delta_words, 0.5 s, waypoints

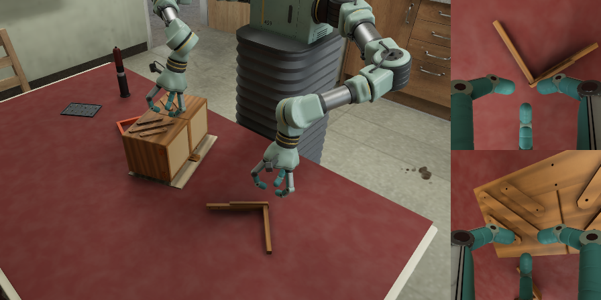R -198 619 1000, -30 95 -13, 88 33 35, 35, tips 0 -25 132, 22 13 133, -22 13 133. L 126 717 746, -19 97 -15, -98 -18 4, 34, tips 0 25 133, 22 -12 132, -22 -13 133. Base. Camera 835, 0 61 79, 100 1 0

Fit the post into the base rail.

R right 0t500500500i500500500m500500500 L left 9 down 103 near 36 open 1t500499500i499500500m501501500 B500500500
